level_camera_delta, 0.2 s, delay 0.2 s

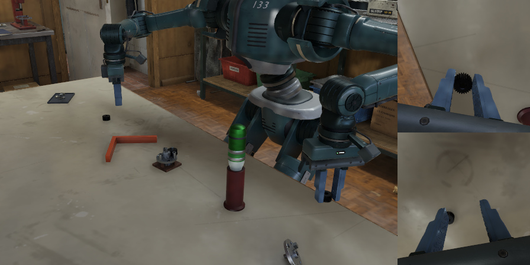R -260 413 1230, 1 100 0, 18 0 -98, 46. L 263 434 691, 1 100 0, -98 1 -18, 25. Base. Camera 499, 0 40 92, 100 0 0

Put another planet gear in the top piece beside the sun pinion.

R450524536500545501500 L468487596501498500496 B500500500
